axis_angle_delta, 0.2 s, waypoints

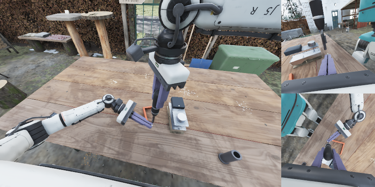R 377 -15 306, 0 1 -100, 91 42 0, 33. L 376 -1 95, -24 -91 -32, -96 26 -2, 2. Base. Head 9 47. Camera 149 12 584, 67 11 -73, 16 -99 0

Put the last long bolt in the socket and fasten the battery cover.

right position: 0.0 0.0 0.1; gripper: 0.0
left position: -0.1 -0.1 0.0; rotation: -0.02 0.99 0.10 0.1; gripper: 0.0
base: 0.0 0.0 0.0
head: -0.1 0.0
